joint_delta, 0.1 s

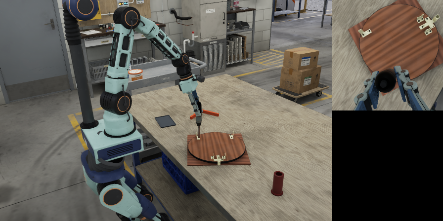R joints -23 12 -14 125 -20 33 69, 457 5 948, 22 -20 -95, -70 -71 -1, 30. Torso joints 331. Base. Camera -314 -1274 1635, 38 83 -41, 90 -44 -6

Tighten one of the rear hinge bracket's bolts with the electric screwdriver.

R498508499502497492506485 B500500500
